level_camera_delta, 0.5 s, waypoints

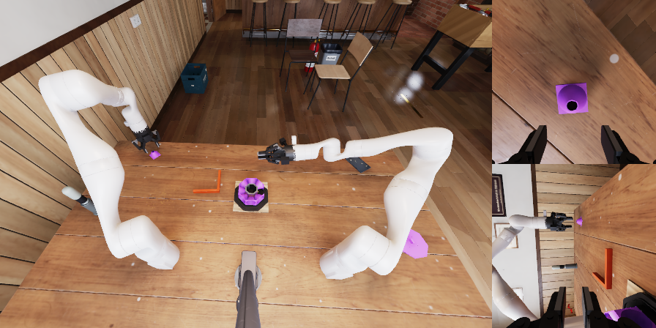R 82 657 569, -98 18 5, 18 98 -1, 18. L -530 738 700, 0 100 0, 73 0 69, 59. Camera 819, 0 79 62, 100 0 0

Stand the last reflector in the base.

R500500500500500500500 L494514504500568500501
